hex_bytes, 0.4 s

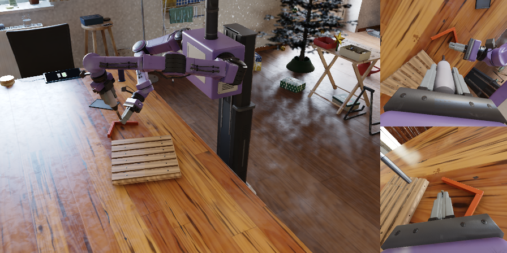R -337 932 1594, -49 58 -65, -64 27 72, 2. L -360 753 1487, 18 94 30, 53 -35 77, 37. Base. Camera 987, 0 52 86, 100 0 0

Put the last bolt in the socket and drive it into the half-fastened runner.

8D26318A58B19744C1FFF800800800800800800B5E800800800
